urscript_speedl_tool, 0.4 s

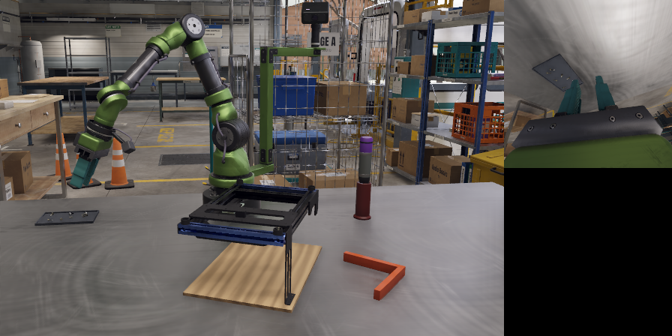R -426 299 1163, -40 91 -6, -9 -11 -99, 30. Camera 431, 0 22 97, 100 0 0

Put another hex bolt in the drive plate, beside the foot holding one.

speedl(in_tool([-0.035, -0.077, 0.093, 0.17, 0.38, 0.58]), a=5)
rq_move(174)
